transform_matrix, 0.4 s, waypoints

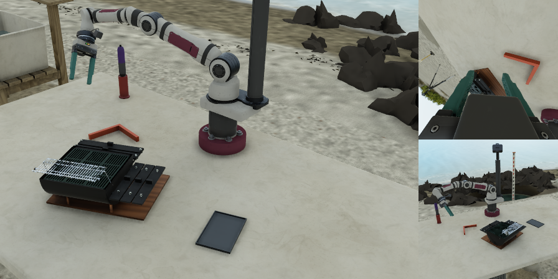R 244 -465 199, 54 36 -76, -84 29 -46, 56. Camera 1177 902 839, -68 -55 -49, -64 77 1
matrix: -0.053 -0.843 0.536 0.244 -0.887 0.286 0.362 -0.465 -0.458 -0.456 -0.763 0.199; gripper: 0.056

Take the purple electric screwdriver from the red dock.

matrix: -0.015 -0.935 0.353 0.121 -0.997 0.042 0.069 -0.536 -0.080 -0.351 -0.933 0.235
